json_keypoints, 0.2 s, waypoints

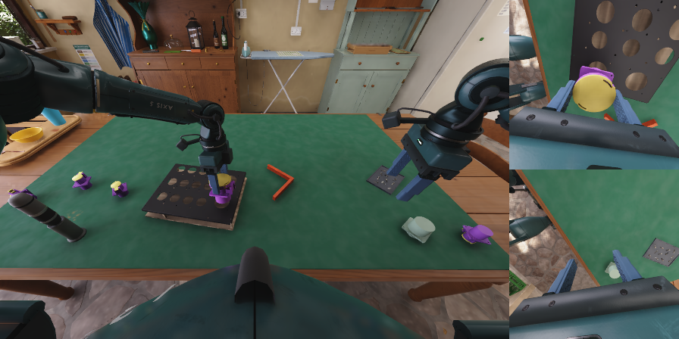R 369 -329 240, 0 3 -100, 96 -27 0, 67. L 464 106 135, -18 -3 -98, 97 -18 -17, 68. Base. Head 0 44. Camera 112 0 531, 72 0 -70, 0 -100 0
{"right": {"points": [368.5, -332.0, 360.4, 326.9, -316.7, 240.7, 410.8, -340.5, 240.3]}, "left": {"points": [485.9, 109.8, 253.0, 506.8, 98.0, 127.5, 421.5, 113.7, 142.7]}, "base": [0.0, 0.0, 0.000], "head": [0.001, 0.770]}

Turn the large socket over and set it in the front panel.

{"right": {"points": [369.6, -329.4, 361.5, 327.0, -318.3, 241.7, 410.9, -342.1, 241.4]}, "left": {"points": [487.9, 109.2, 245.1, 504.0, 104.9, 120.0, 428.3, 117.5, 134.2]}, "base": [0.1, 0.0, 0.000], "head": [0.001, 0.768]}
